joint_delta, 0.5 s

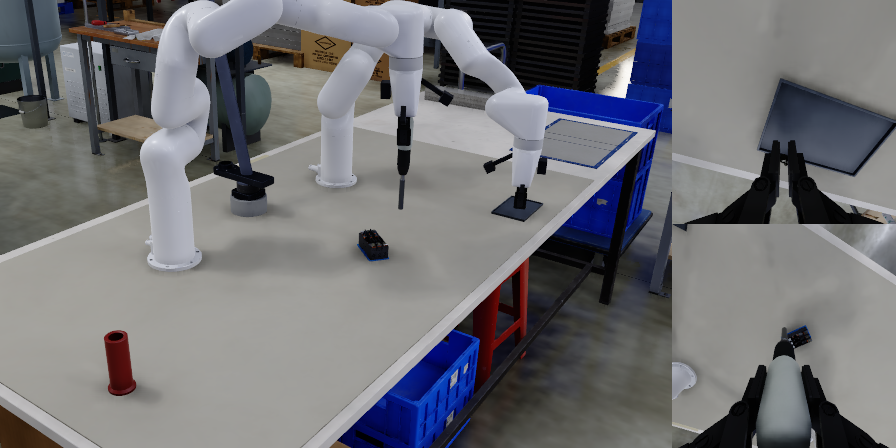R joints 20 12 28 93 -6 74 23, 443 55 295, 3 2 -100, 44 -90 0, 36. L joints -28 31 20 107 -15 44 -159, 610 420 52, 0 0 -100, -35 94 0, 8. Camera 1234 -1352 788, -52 75 -41, 82 58 2

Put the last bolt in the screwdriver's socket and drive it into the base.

R500500500499500501500464 L495483507495509523494492
